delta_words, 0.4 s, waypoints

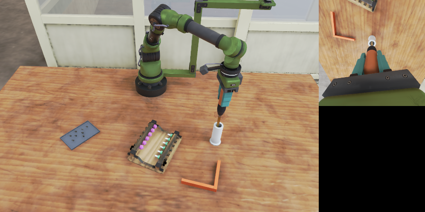R 237 642 733, 0 100 0, -12 0 99, 32. Camera 884, 0 68 74, 100 0 0

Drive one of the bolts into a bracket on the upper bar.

R left 58 up 50 near 12 tipnear 9 ccw 1 tipleft 9 close 17
